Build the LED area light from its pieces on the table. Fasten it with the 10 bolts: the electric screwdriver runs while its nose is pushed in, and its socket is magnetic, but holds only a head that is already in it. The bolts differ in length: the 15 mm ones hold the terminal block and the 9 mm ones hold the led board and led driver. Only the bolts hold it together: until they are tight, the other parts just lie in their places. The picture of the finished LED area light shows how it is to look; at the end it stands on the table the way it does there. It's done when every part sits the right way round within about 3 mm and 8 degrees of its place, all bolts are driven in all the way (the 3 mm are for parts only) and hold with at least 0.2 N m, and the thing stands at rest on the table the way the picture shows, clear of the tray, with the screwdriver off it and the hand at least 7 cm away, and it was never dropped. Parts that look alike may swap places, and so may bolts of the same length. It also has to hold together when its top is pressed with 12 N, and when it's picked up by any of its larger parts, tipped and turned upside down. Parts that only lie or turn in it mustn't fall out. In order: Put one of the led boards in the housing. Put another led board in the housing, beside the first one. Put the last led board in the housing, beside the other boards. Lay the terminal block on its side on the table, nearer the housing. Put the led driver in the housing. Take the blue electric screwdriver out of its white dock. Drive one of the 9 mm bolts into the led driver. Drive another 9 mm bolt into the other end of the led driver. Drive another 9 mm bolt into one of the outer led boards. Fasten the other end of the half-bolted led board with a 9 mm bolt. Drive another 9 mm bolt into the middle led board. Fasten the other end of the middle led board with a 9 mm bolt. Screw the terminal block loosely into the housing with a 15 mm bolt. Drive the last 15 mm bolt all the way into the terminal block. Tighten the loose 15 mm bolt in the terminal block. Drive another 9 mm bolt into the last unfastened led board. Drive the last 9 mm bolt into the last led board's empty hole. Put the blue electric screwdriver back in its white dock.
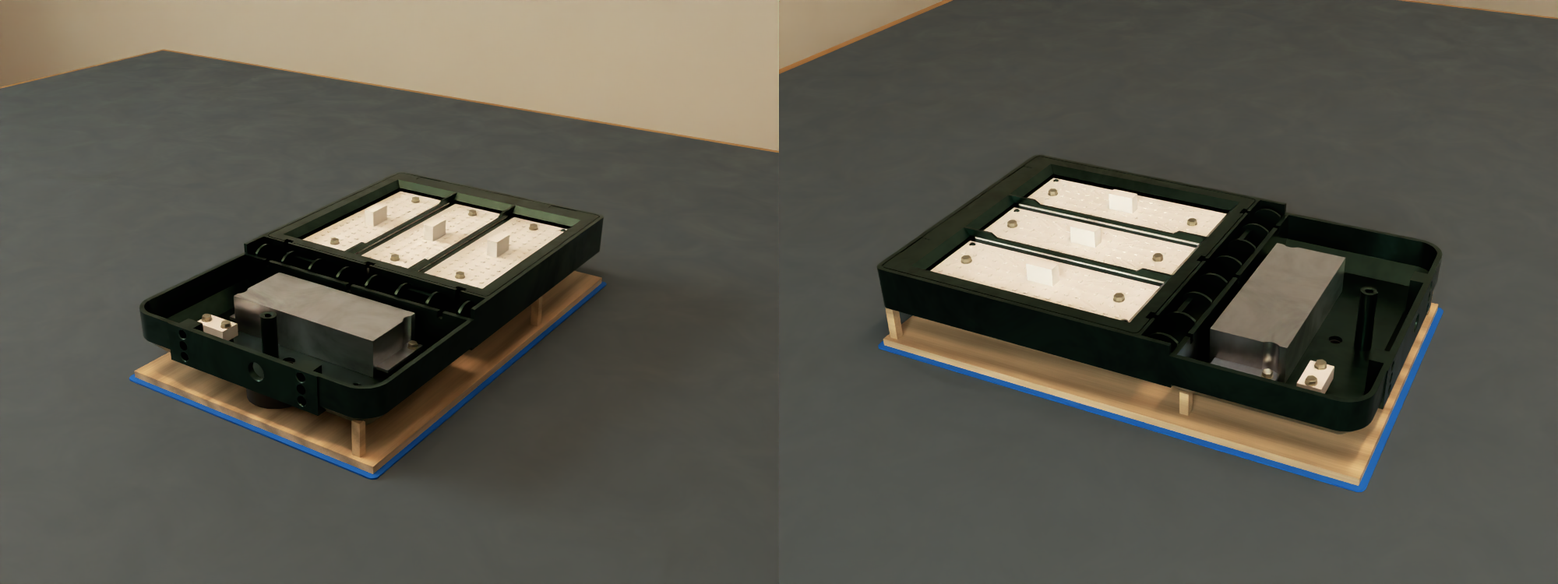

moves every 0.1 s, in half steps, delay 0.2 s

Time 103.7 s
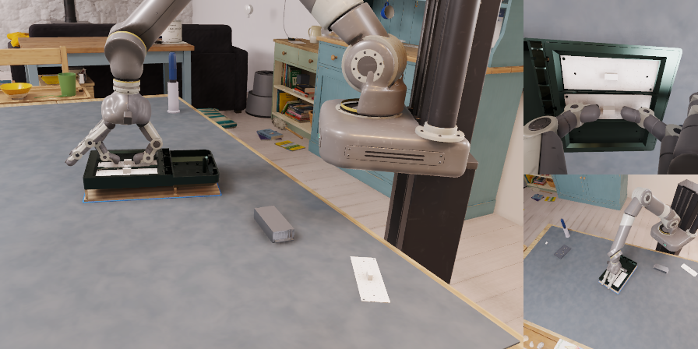C522 R420607530496600496403495477031t500471657i530625657m500526660r470622659e497473544

R501478498501500502500e513490502
R501484498
R502492499501500502500
R500498500
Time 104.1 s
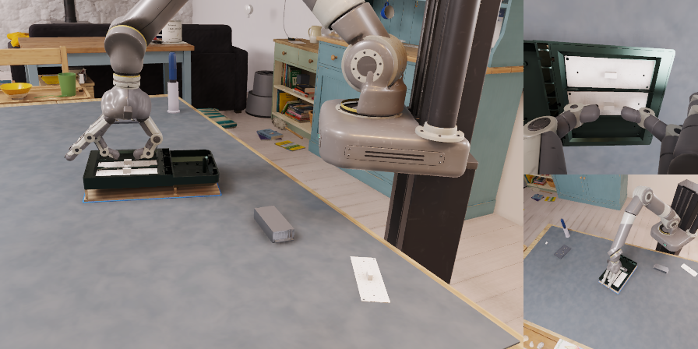C522 R421603530495600496403494477032t500471657i530625657m500526660r470622659e500471544

hold
hold
hold
hold
hold
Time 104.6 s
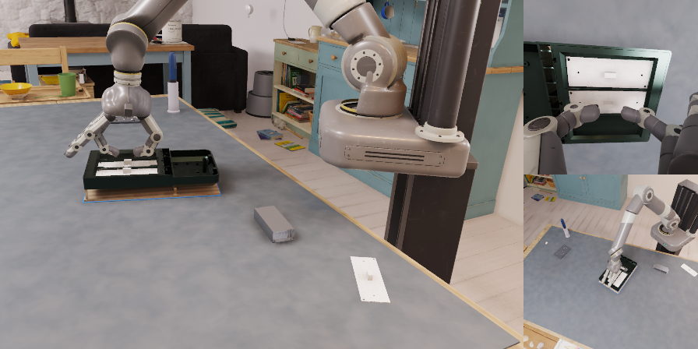C522 R421603530494600496403494477032t500471657i530625657m500526660r470622659e500470544

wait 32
R500500500500498500500
R501500502500496500500
R501506502499496498500
R501516502
R500518500
R499512498
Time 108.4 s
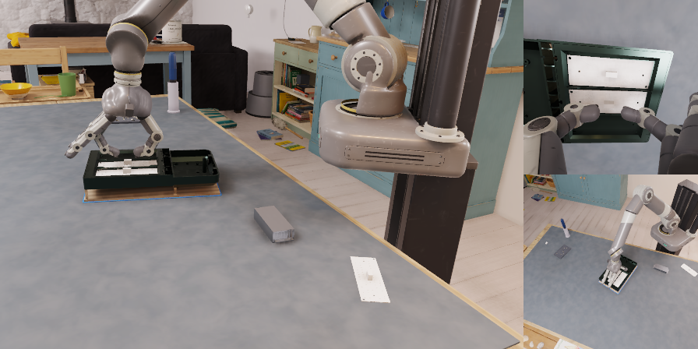C522 R421604530495600496403494475032t500471657i530625657m500526660r470622659e499472545

R502506499
hold
hold
Rt500503500m500498500r500502498
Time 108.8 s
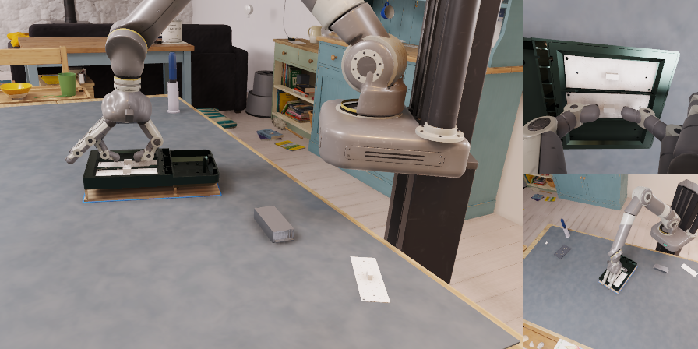C522 R421607530495600496403495475032t500471657i530625657m500526660r470622659e498472545

Rt500505500m500495500
hold
Rt500504500m500495500r500503497
Rm500495500
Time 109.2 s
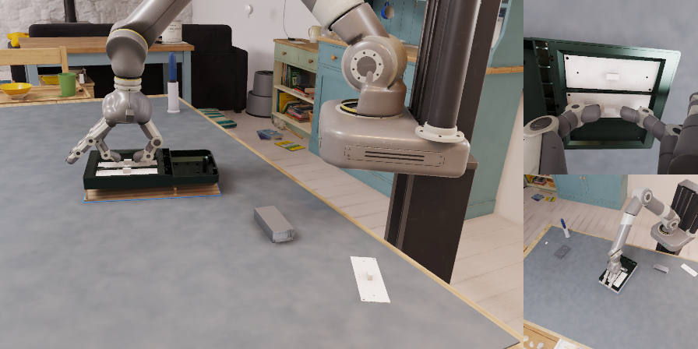C522 R421606530495600496403495475025t500475657i530625657m500523660r470621660e498472545

Rt500502500m500495500
Rt500503500m500495500
Rt500504500m500495500
Rt500504500m500495500
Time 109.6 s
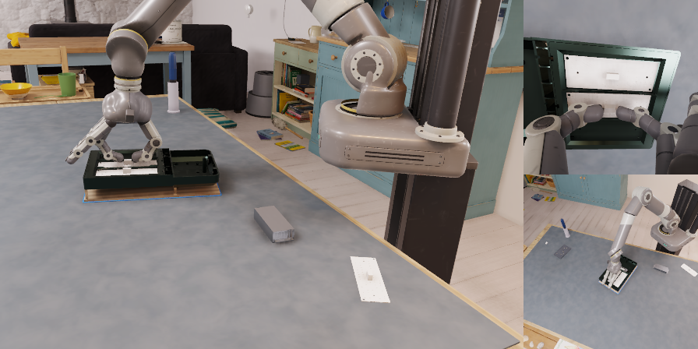C522 R421606530495600496403494475017t500477658i530625657m500517660r470621660e498472545

Rt500504500m500495500
Rt500499500m500499500
Rt500501499i500498502m500497498r500502498
R500502500i500493506m500496497r500499501
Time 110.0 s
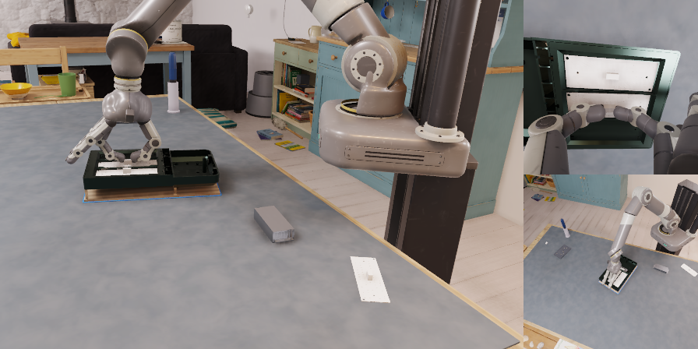C522 R421606530495600496403494475011t500480658i530625657m500514661r470621660e499472545

Rt500503498m500495497r500496503
Rt500503499i500493506r500496504
Ri500492506m500496499r500496503
Rr500495503
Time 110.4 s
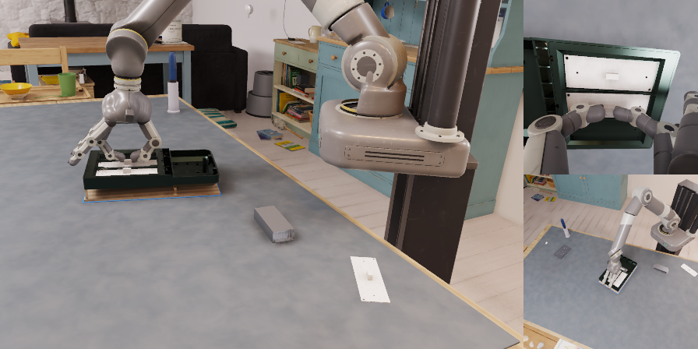C522 R421606530495600496403494475011t500480658i530618663m500514660r470617663e498472545

Ri500496503r500497502
Ri500496502
Ri500496502
Ri500497502r500504497
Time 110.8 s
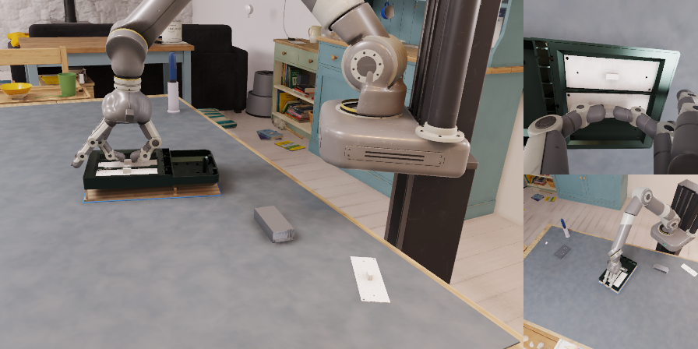C522 R421606530495600496403494475011t500480658i530609669m500514660r470609669e498472545

Ri500495503
hold
Ri500497502
R500502500500502500500i500498501
R500502500500504500500
R500500500500504500500
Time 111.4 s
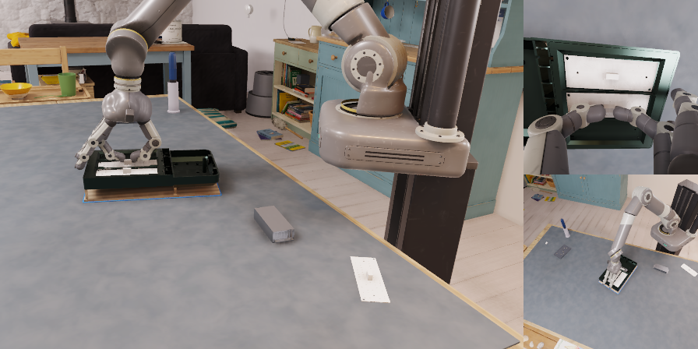C522 R421606530495600496403494476011t500480658i530605671m500514660r470609669e498472545

hold
R500502500
hold
hold
hold
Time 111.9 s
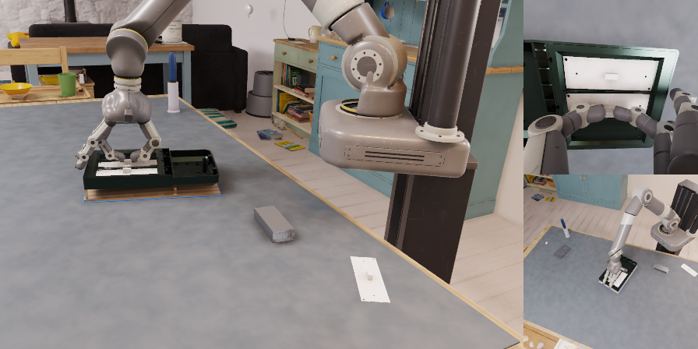C522 R421606530495600496403494477011t500480658i530604672m500514660r470609669e498472544

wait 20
Rm500495498
hold
hold
hold
hold
hold
R499502498500502500500
R499500496500506500500
R498500494
hold
hold
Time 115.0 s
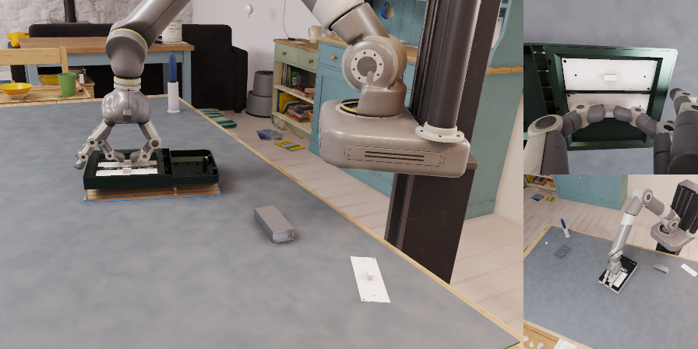C522 R421606530495600496402495480011t500480658i530604672m500513660r470609669e498472544

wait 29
Rt500501499m500498499r500502499
Rt500500501m500499500r500501500
Rt500498500m500502500
R500500500t500497500m500503500
Rt500495500m500505500
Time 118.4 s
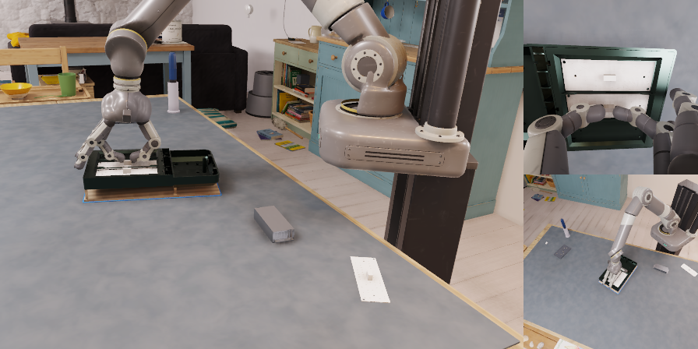C522 R421606529495600496402494480011t500479658i530604672m500513660r470610669e498472544

Rt500492500i500506497m500510500r500504497
Rt500494500i500513492m500510500r500508494
Rt500497500i500515489r500510492
Ri500511492r500508494
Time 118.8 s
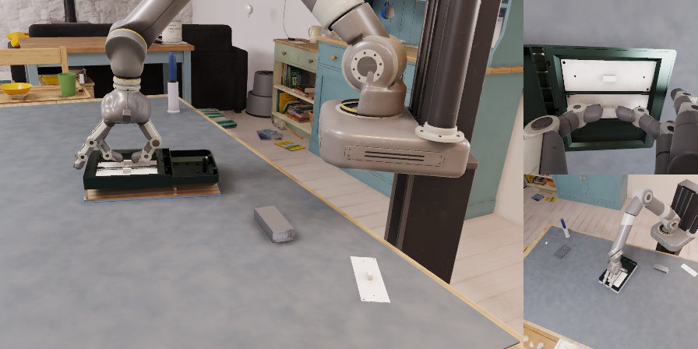C522 R421606529495600496402494480026t500473658i530610669m500522660r470611668e498472544

Ri500509493
Ri500506495r500505496
Ri500503497r500505496
Ri500502498r500505495
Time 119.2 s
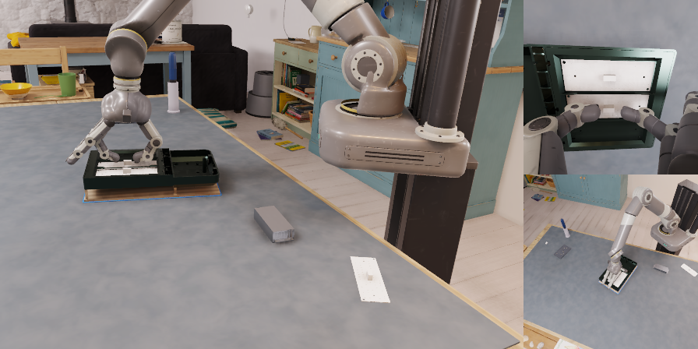C522 R421606529495600496402494480031t500472658i530623659m500526660r470618663e498472544

Ri500503497r500505495
Ri500504496r500505496
hold
Rr500505496
Ri500503497r500505496
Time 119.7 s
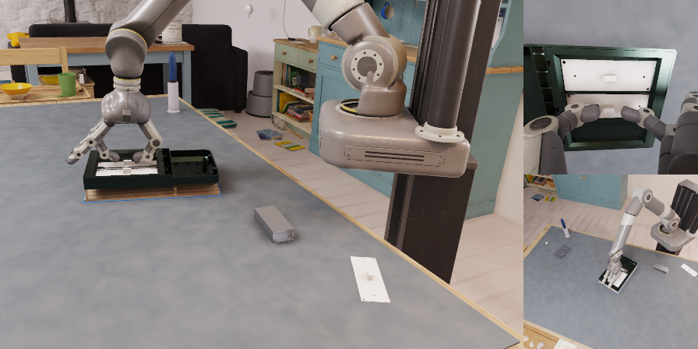C522 R421606529495600496402494480031t500472658i530622660m500526660r470620661e498472544

Rr500503497
Rr500501499
Ri500503497r500501499
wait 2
Ri500503497
hold
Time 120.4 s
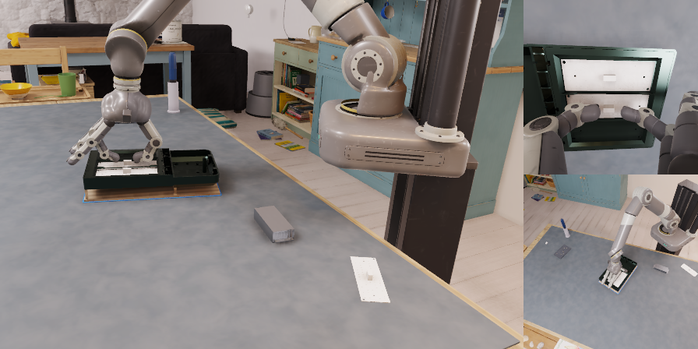C522 R421606529495600496402494480031t500472658i530618663m500526660r470623659e498472544

Ri500503497
Ri500503497
Ri500506494
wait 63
R500492500
R500482500
R502472499
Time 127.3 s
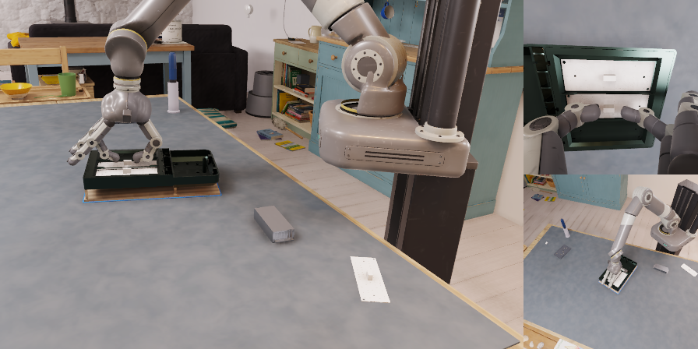C522 R421606529495600496402494480031t500472658i530619662m500526660r470623659e499472544

R502464499
R500464500
R499468502
R499478502
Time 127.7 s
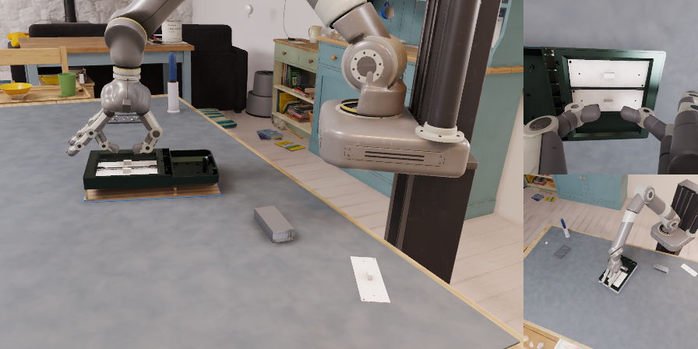C522 R421599529495600496402494480031t500472658i530619662m500526660r470623659e502468543

hold
R499498498
hold
hold
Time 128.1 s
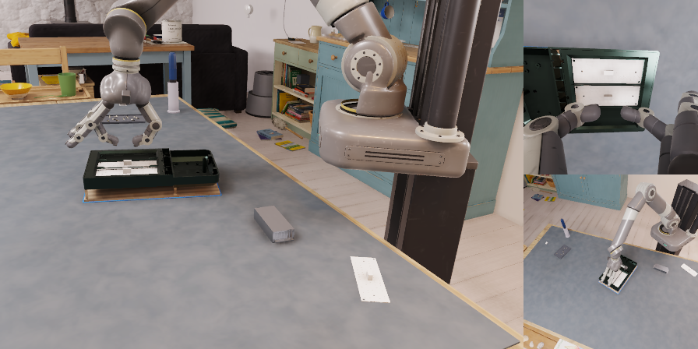C522 R421596530495600496402494480031t500472658i530619662m500526660r470623659e503467543

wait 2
R499500498 B500500504
R498500488500498500500 B500500513
R498500471500496500500 B500500524
R497500457500492500500 B500500534
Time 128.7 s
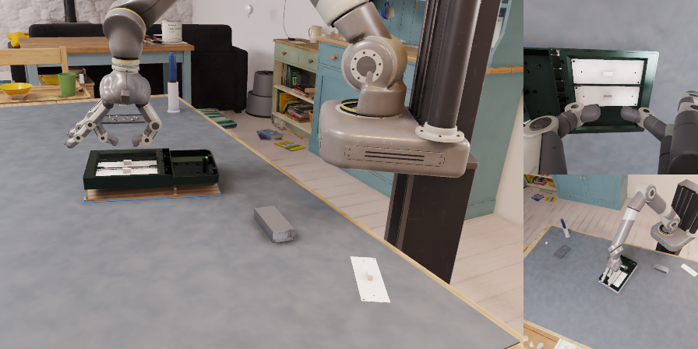C522 R420596528495600496402494479031t500472658i530619662m500526660r470623659e503467541

R500500452500492500500 B500500544
R503500453500492500500 B500500553
R506500456501492502500 B500500560
R507500460501492502500 B500500566
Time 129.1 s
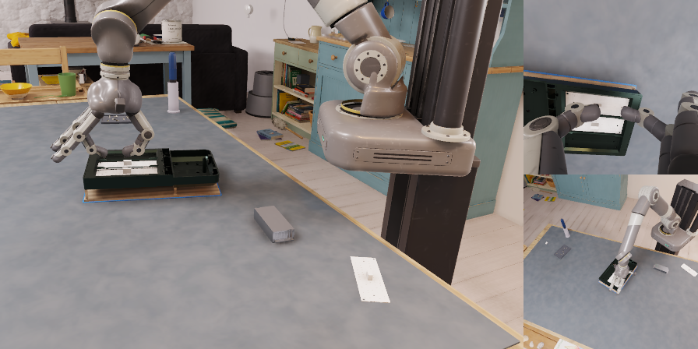C522 R421596500496600495407494463031t500472658i530619662m500526660r470623659e499468527

R507500467500494500500 B500500571
R508500472500494500500 B500500574
R509500481 B500500577
R506498486500498500500 B500500578
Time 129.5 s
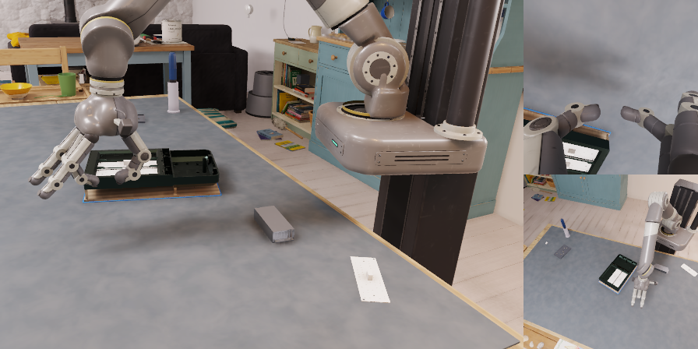C522 R430596460497600494421494440031t500472658i530619662m500526660r470623659e498468507

R503498491500498500500 B500500577
R501500498 B500500575
R498500507 B500500571
R491500513500502500500 B500500566
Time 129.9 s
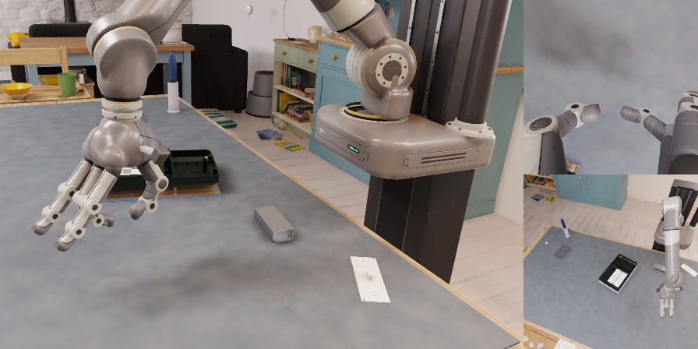C522 R449596424498600494439494421031t500472658i530619662m500526660r470623659e503468487

R486500517500504500500 B500500559
R481500520500506500500 B500500552
R476500524500506500500e489502518 B500500543
R473500527500508500500 B500500533
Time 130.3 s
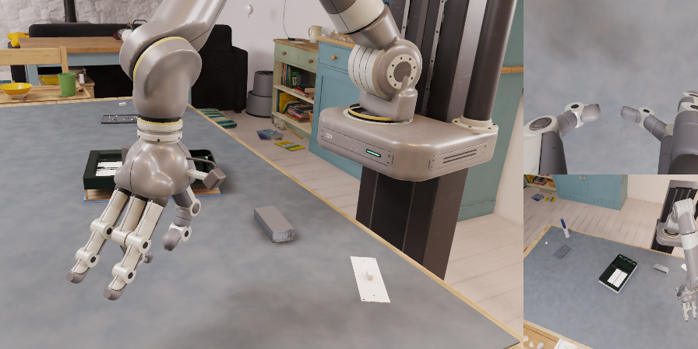C522 R467596403499600494454494412031t500472658i530619662m500526660r470623659e509468475

R468500531500508500500 B500500523
R466500533499508498500 B500500513
R466500533499508498500 B497500504
R468500531500508500500 B487500500
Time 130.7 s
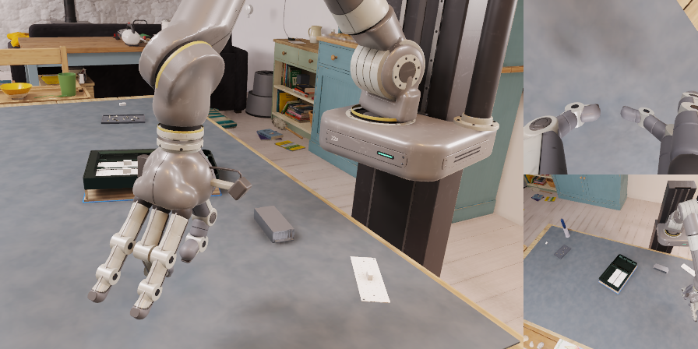C522 R471596399500600494457494410031t500472658i530619662m500526660r470623659e510468474

R478498523498506501500 B472500499
R492496515498504501500 B458500499
R498496507 B449500500
B446500500
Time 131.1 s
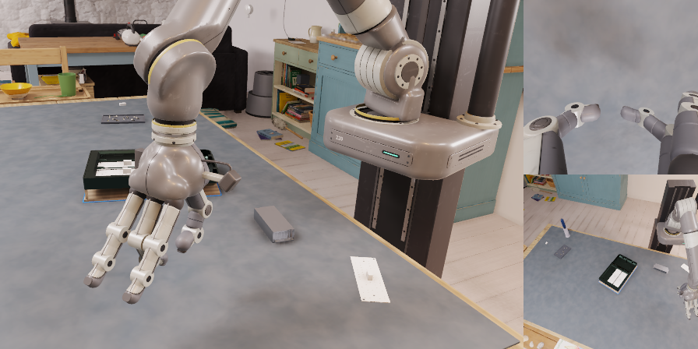C522 R471596410500600494452494412031t500472658i530619662m500526660r470623659e517467485

B447500500
B453500500
B463500500
B478500500
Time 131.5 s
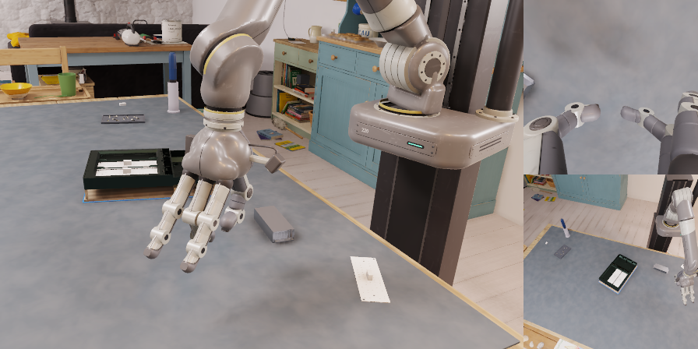C522 R488596427500600493452494413031t500472658i530619662m500526660r470623659e533467501

B492500500
hold
hold
hold
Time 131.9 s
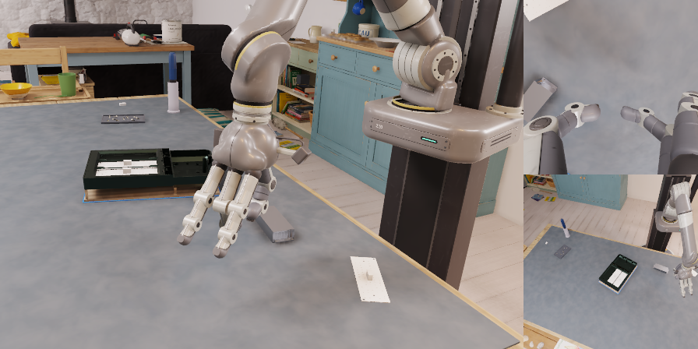C522 R494596433500600493452494412031t500472658i530619662m500526660r470623659e537467504

hold
hold
hold
hold
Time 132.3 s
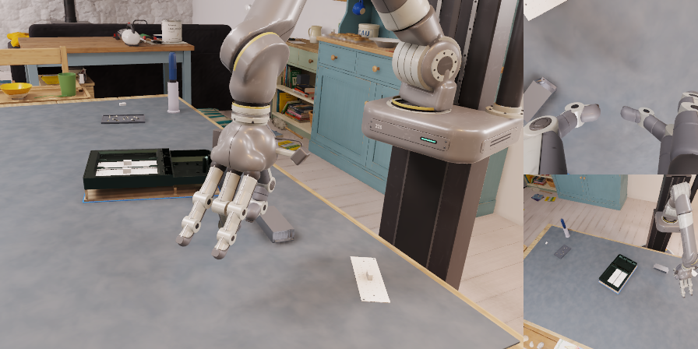C522 R494596432500600493452494412031t500472658i530619662m500526660r470623659e537467504

hold
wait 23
R504500501500504500500
R510502499500514500500
R519502501500524500500
